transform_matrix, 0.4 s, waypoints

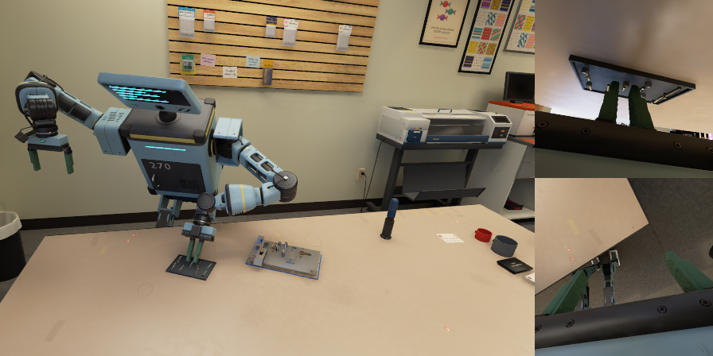R 415 -311 291, 0 0 -100, 0 -100 0, 110. L 487 200 22, 64 -9 -76, 14 99 0, 15. Base. Camera 1389 478 731, -92 -3 -38, -7 100 7
right matrix: 1.000 -0.001 0.001 0.415 -0.001 -1.000 -0.002 -0.311 0.001 0.002 -1.000 0.291; gripper: 0.110
left matrix: -0.755 0.143 0.640 0.487 0.108 0.990 -0.093 0.200 -0.647 -0.001 -0.762 0.022; gripper: 0.015
base: 0.000 0.000 0.000

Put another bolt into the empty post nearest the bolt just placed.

left matrix: -0.755 0.143 0.640 0.487 0.108 0.990 -0.093 0.201 -0.647 -0.001 -0.762 0.019
